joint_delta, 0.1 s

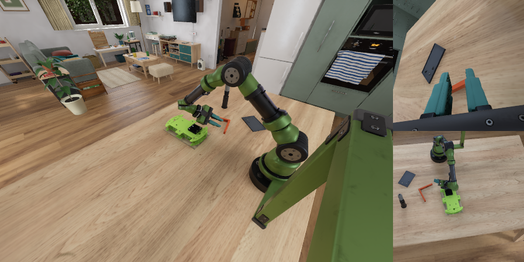R joints -11 45 -5 91 -67 118 -20, 329 -61 100, -64 -57 -52, -20 77 -60, 24. Camera 37 439 553, 50 -54 -67, -73 -68 0

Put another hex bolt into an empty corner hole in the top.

R561474489521576441607500
